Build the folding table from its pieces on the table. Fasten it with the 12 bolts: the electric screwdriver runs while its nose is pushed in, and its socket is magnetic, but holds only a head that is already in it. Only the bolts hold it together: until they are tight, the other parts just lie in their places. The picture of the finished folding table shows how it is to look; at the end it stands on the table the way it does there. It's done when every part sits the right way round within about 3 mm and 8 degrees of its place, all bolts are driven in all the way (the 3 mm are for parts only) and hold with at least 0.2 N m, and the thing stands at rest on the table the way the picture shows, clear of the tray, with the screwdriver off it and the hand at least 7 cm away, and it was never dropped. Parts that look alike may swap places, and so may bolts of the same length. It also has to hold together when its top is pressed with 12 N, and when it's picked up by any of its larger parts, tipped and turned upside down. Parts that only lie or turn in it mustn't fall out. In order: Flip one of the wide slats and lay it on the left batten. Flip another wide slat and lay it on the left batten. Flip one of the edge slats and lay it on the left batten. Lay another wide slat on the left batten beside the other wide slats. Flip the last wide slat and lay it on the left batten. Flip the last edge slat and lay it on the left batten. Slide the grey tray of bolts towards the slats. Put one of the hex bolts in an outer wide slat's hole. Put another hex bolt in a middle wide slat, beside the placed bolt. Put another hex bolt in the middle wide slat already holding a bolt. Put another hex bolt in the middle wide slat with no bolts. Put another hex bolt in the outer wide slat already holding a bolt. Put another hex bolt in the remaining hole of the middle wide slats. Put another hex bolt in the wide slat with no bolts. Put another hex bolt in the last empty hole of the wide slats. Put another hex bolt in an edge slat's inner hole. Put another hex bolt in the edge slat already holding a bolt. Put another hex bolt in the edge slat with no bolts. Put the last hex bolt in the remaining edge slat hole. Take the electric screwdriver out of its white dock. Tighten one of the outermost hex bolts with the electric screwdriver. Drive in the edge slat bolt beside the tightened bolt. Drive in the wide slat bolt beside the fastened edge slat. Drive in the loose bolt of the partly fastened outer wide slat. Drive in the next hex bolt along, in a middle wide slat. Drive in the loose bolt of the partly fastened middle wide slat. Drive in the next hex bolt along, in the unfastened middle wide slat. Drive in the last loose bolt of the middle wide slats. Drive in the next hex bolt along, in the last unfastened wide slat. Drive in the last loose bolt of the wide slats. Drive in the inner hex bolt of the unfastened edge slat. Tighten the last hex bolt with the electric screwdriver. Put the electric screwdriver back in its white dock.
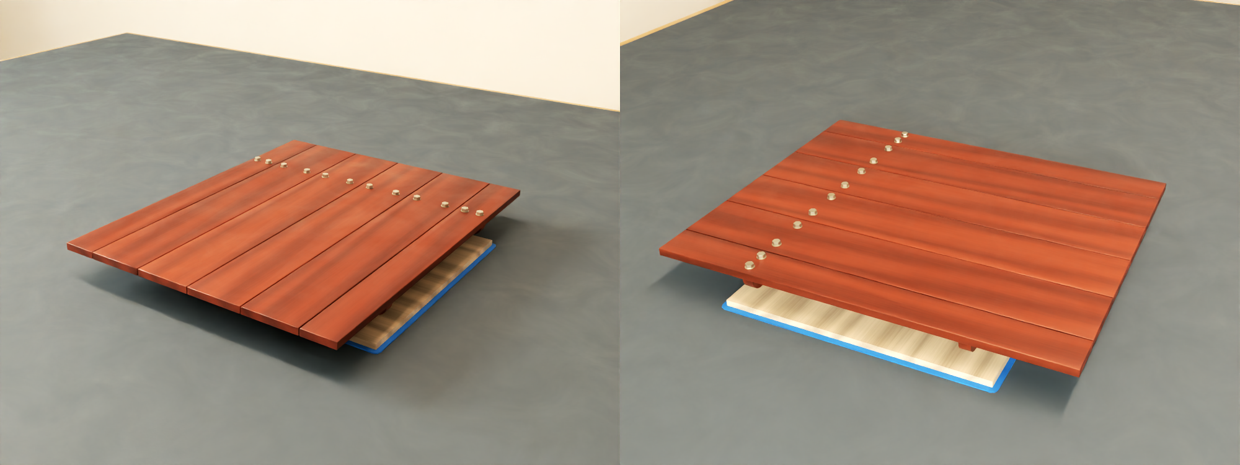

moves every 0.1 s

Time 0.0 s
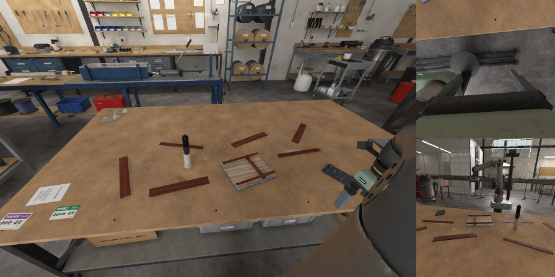C536 R609603315502600501600498506110e540524260

hold
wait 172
R495502502500501500500
R486505507500504500500
R474509512500507500500
R465513516500510500500
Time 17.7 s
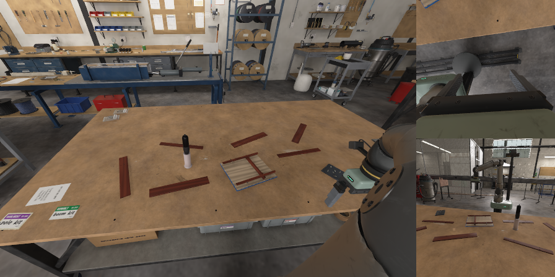C536 R602605318502600501600498500110e538524259

R459516518500512500460
R458516520500513500460
R457515520500513500460
R457514521500512501490
R457514522500512501500
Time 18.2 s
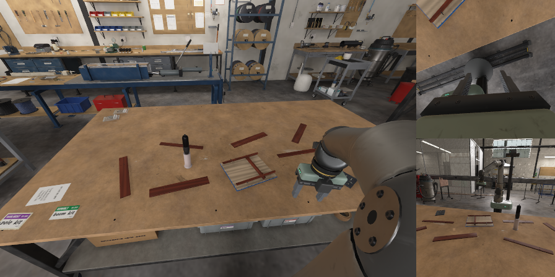C536 R580614329502600500597498476064e535523257

R458514522500512500500
R458515520501512500500
R458515519501512500500
R457515520500513501500
R456516521500513501500
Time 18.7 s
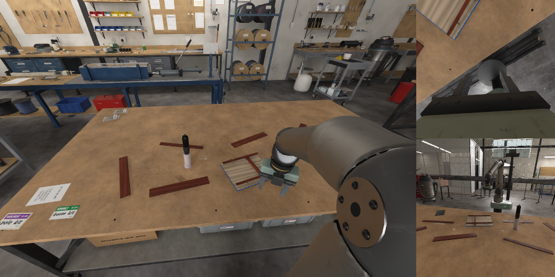C536 R557622340502600500589499454064e535524262

R456516521500512500500
R456515522501512500500
R457515522501513501500
R458515522500512501500
R458515522500512500500
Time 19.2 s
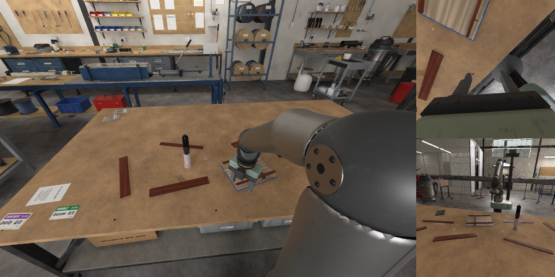C536 R533630352501600500575499434064e536525276

R458515522501513500500
R458515522501513500500
R458515522500512501500
R458515521500512501500
R458515521501512500500
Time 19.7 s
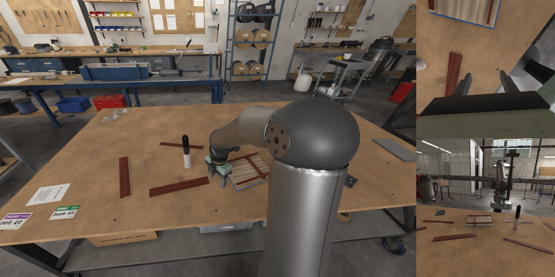C536 R510639364500600499558499418064e532530294

R457515521501512500500
R457516520500512500500
R457516520500513500500
R458516520501513501500
R460517519501512501500e480520525
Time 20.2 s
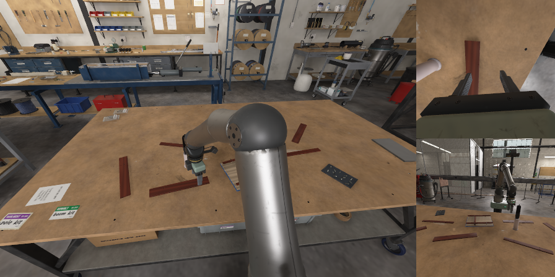C536 R486647374500600499536499407064e520540310

R463520518501511500500
R470520514500508500500
R479518508500505500500
R490513504
R496507502501501501500
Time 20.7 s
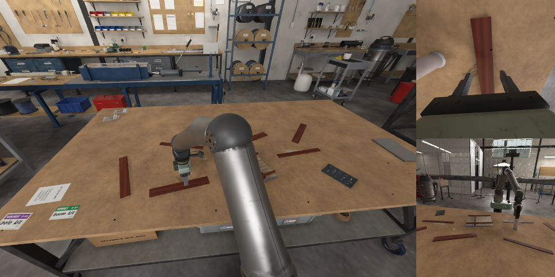C536 R472657380500600499524499403064e511549320

R500502501
hold
hold
hold
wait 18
R507501502
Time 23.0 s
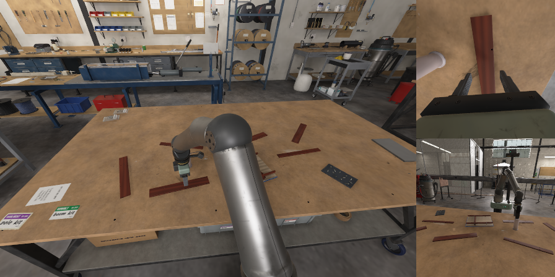C536 R472658381500600500523500403064e511549320

R516502504
R528501508
R537500510
R542502512
R543506512
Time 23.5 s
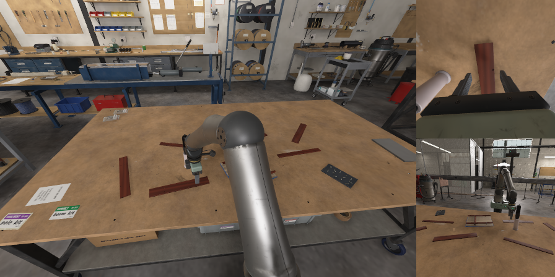C536 R488658385499600500523500403064e518548321

R538513510
R530520508
R518523505
R507521502500500499500e503511511
R501514500
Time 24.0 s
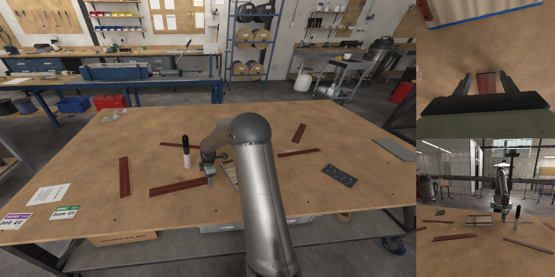C536 R501668389500600499523499403064e524553327

R500506500500500500500
R500502499
hold
hold
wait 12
R500502500500500500496
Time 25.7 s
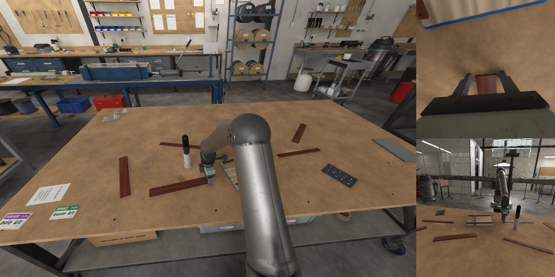C536 R501670389500600499523499403064e524553327

hold
R500502500500500500496
hold
R500502500500500500496
hold
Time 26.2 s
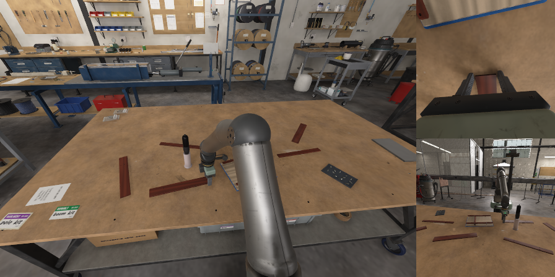C536 R501670389500600499523499403055e524553328

R500502500500500500496
hold
R500502500500500500496
hold
R500502500500500500496
hold
R500502500500500500496
R500502500500500500505
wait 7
R501498500500500500509
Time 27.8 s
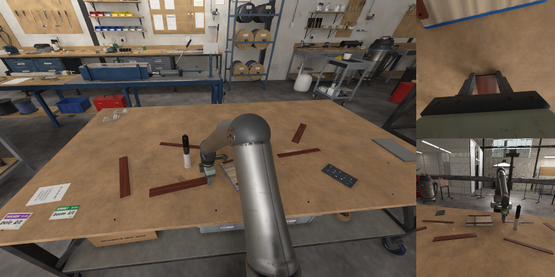C536 R501670389500600499523499403047e524553328

R504488500
R508474501
R513462504
R520456507
R528456509
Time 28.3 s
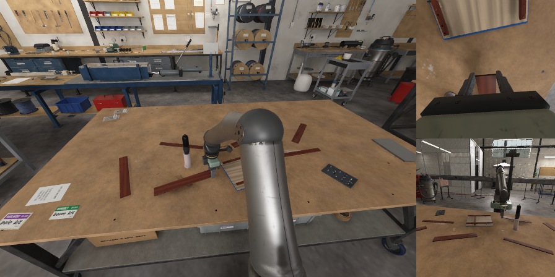C536 R508654390500600499524499403048e528547321

R534460509
R537464510
R539466511
R541467512
R542467511
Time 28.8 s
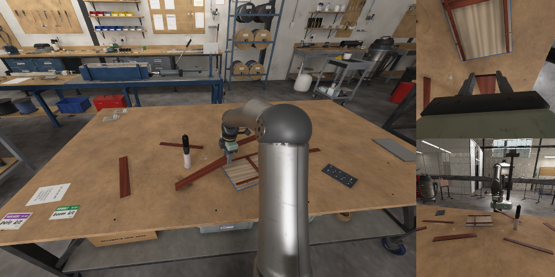C536 R528634396500600499524499403048e537542315

R540466511
R535464511
R526460509
R512458505e506496494
R488461497
